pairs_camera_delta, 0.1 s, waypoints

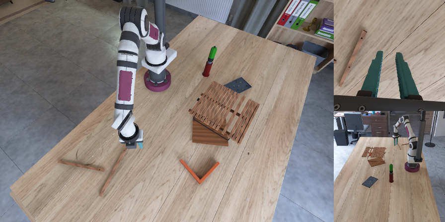R -131 154 639, -1 51 86, 100 -5 5, 24. Camera 725, 0 -50 -87

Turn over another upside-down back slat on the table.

position x=-70 y=+7 z=+44 rotation rx=+0.6 ry=+12.9 rz=+21.5
